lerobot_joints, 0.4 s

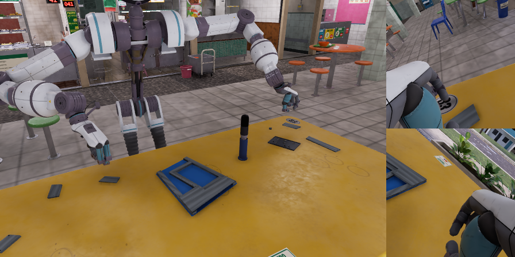R joints 39 68 -34 121 52 -57 25, 597 -325 931, 0 0 -100, 94 34 0, 2, tips 24 42 133, 27 75 136, 9 55 93. L joints 40 98 -62 103 45 -64 137, 414 806 870, 15 4 -99, 19 -98 -1, 27, tips 24 -25 133, 25 -91 135, 8 -54 93. Torso joints 520. Base. Camera 1529 -368 1458, -83 38 -42, 43 90 -3
{"right_j1.pos": 38.6, "right_j2.pos": 68.2, "right_j3.pos": -34.4, "right_j4.pos": 120.8, "right_j5.pos": 51.9, "right_j6.pos": -57.0, "right_j7.pos": 25.1, "right_grip.pos": 2, "right_thumb_x.pos": 23.7, "right_thumb_y.pos": 41.9, "right_thumb_z.pos": 133.1, "right_index_x.pos": 26.5, "right_index_y.pos": 74.7, "right_index_z.pos": 135.7, "right_middle_x.pos": 8.7, "right_middle_y.pos": 54.6, "right_middle_z.pos": 93.0, "left_j1.pos": 39.9, "left_j2.pos": 97.9, "left_j3.pos": -62.5, "left_j4.pos": 103.0, "left_j5.pos": 45.3, "left_j6.pos": -63.5, "left_j7.pos": 136.6, "left_grip.pos": 23, "left_thumb_x.pos": 24.4, "left_thumb_y.pos": -24.9, "left_thumb_z.pos": 132.9, "left_index_x.pos": 24.6, "left_index_y.pos": -90.7, "left_index_z.pos": 135.1, "left_middle_x.pos": 8.5, "left_middle_y.pos": -54.0, "left_middle_z.pos": 93.2, "t1.pos": 520.2, "forward.pos": 0.0, "left.pos": 0.0, "turn_left.pos": 0.0}

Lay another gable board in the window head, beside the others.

{"right_j1.pos": 38.5, "right_j2.pos": 68.2, "right_j3.pos": -34.4, "right_j4.pos": 120.8, "right_j5.pos": 51.9, "right_j6.pos": -56.9, "right_j7.pos": 25.1, "right_grip.pos": 2, "right_thumb_x.pos": 23.6, "right_thumb_y.pos": 42.0, "right_thumb_z.pos": 133.0, "right_index_x.pos": 26.3, "right_index_y.pos": 74.6, "right_index_z.pos": 135.6, "right_middle_x.pos": 8.7, "right_middle_y.pos": 54.7, "right_middle_z.pos": 93.1, "left_j1.pos": 38.8, "left_j2.pos": 92.5, "left_j3.pos": -62.9, "left_j4.pos": 96.9, "left_j5.pos": 46.0, "left_j6.pos": -67.5, "left_j7.pos": 142.5, "left_grip.pos": 23, "left_thumb_x.pos": 24.4, "left_thumb_y.pos": -24.7, "left_thumb_z.pos": 132.9, "left_index_x.pos": 24.4, "left_index_y.pos": -90.8, "left_index_z.pos": 135.2, "left_middle_x.pos": 8.5, "left_middle_y.pos": -54.0, "left_middle_z.pos": 93.4, "t1.pos": 520.2, "forward.pos": 0.0, "left.pos": -0.1, "turn_left.pos": 0.0}
